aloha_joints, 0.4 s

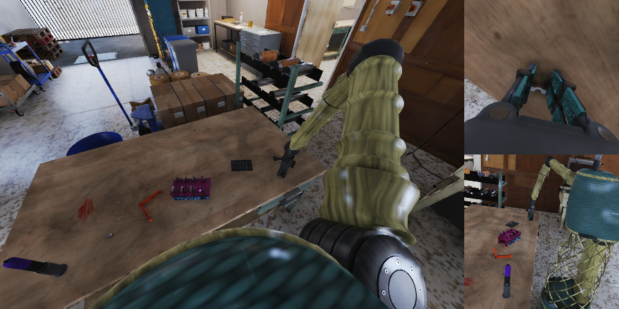R joints 123 48 -12 105 118 14 -20, 517 -612 781, 0 1 -100, 54 -84 0, 30. Torso joints 768. Base. Head -27 47. Camera 122 -37 1617, 61 -31 -73, -45 -89 0
[2.152, 0.841, -0.211, 1.836, 2.062, 0.252, -0.348, 0.27, 0.768, 0.000, 0.000, 0.000, -0.471, 0.819]

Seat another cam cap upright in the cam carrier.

[2.202, 0.839, -0.298, 1.934, 1.972, -0.048, -0.331, 0.24, 0.768, 0.000, 0.000, 0.000, -0.471, 0.819]
